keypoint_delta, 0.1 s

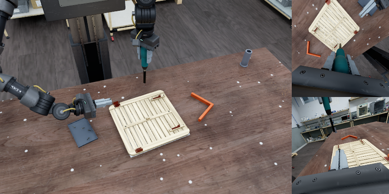R -160 854 745, 90 16 40, 40 0 -92, 2. L 1 681 840, 0 100 0, -81 -1 58, 34. Base. Camera 1007, 1 74 67, 100 -1 0

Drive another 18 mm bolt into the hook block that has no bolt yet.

R500500500498499504502499496 L459480475525500474476500525 B500500500
